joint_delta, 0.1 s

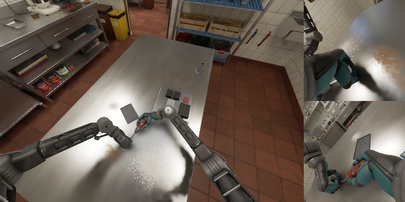R joints 27 11 -38 74 85 -72 17, 440 78 809, -73 61 -31, 68 64 -37, 27, tips 15 25 124, 24 66 125, 6 67 125, -10 43 56. L joints 49 58 -83 110 101 -61 -96, 340 162 760, 9 -11 -99, 66 75 -2, 0, tips 17 -40 106, 19 -52 108, 6 -44 69, -10 -42 61. Torso joints 328. Base. Head 0 58. Camera 228 0 1477, 52 0 -85, 0 -100 0

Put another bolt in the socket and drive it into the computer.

R500499499501499501501485t504531489i498484495m500486494r500500500 L500499500499500500500500t500498499i501503498m500500500r500500499 E500500
